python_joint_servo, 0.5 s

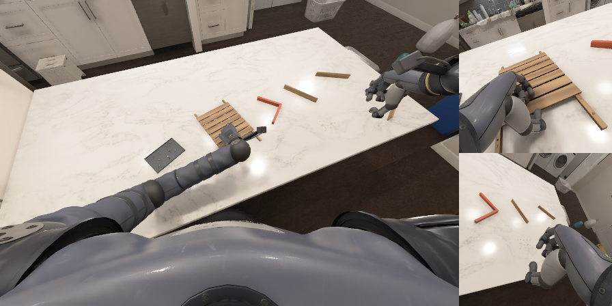R joints -8 77 30 131 67 -89 44, 419 -401 275, 0 0 -100, 98 -21 0, 17, tips 17 25 107, 17 69 108, 7 44 74, -10 40 66, -22 39 59. L joints 27 6 -65 97 -23 -89 101, 507 -40 9, 34 -22 -91, -83 -53 -18, 18, tips 17 -24 107, 17 -69 107, 7 -44 74, -10 -41 66, -21 -40 59. Torso joints 664. Base. Camera 114 -2 596, 47 -1 -89, -2 -100 0
right.servo_j([-0.134, 1.347, 0.517, 2.284, 1.168, -1.550, 0.764])
right.gripper.move(0.017)
right.move_thumb(0.017, 0.025, 0.107)
right.move_index(0.017, 0.069, 0.108)
right.move_middle(0.007, 0.044, 0.074)
right.move_ring(-0.010, 0.040, 0.066)
right.move_little(-0.022, 0.039, 0.059)
left.servo_j([0.464, 0.104, -1.127, 1.698, -0.398, -1.557, 1.759])
left.gripper.move(0.018)
left.move_thumb(0.017, -0.024, 0.107)
left.move_index(0.017, -0.069, 0.107)
left.move_middle(0.007, -0.044, 0.074)
left.move_ring(-0.010, -0.041, 0.066)
left.move_little(-0.021, -0.040, 0.059)
torso.move(0.664)
base.move(0.000, 0.000, 0.000)

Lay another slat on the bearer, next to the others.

right.servo_j([-0.134, 1.348, 0.516, 2.284, 1.169, -1.550, 0.765])
right.move_thumb(0.017, 0.024, 0.107)
right.move_little(-0.021, 0.039, 0.059)
left.servo_j([0.470, 0.105, -1.112, 1.737, -0.367, -1.593, 1.737])
left.gripper.move(0.017)
left.move_thumb(0.016, -0.024, 0.107)
